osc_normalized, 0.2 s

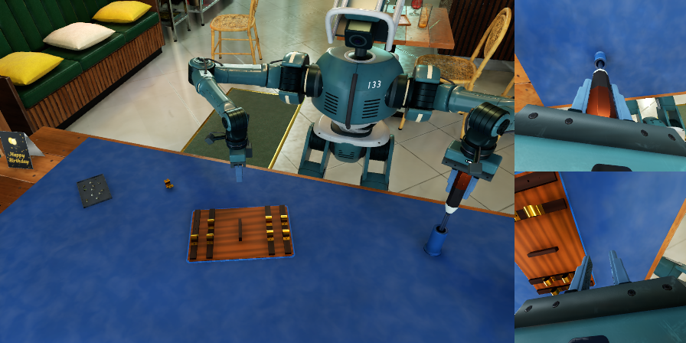R 400 -301 867, 0 0 -100, -93 -37 0, 30. L 442 312 998, 0 -1 -100, -35 -93 0, 30. Base. Camera 1258 72 1663, -72 -26 -64, -32 95 -3

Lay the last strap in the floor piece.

[0.000, 0.000, 0.000, 0.000, 0.000, 0.000, 0.45, -0.045, 0.007, 0.155, 0.000, 0.000, 0.000, 1.00, 0.000, 0.000, 0.000]
